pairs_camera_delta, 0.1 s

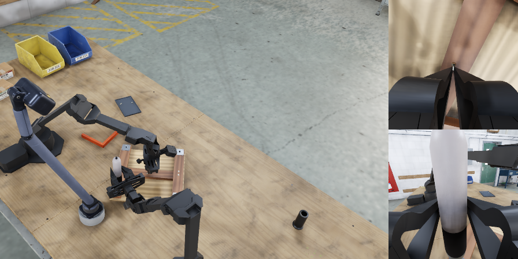R -311 156 1465, -56 -62 55, 82 -33 46, 32. L -199 190 1672, -11 72 69, -28 -69 67, 2. Camera 1339, 10 -72 -69

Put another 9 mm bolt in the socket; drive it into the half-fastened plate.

R: position x=+0 y=+0 z=+0 grip=-11 | L: grip=-2
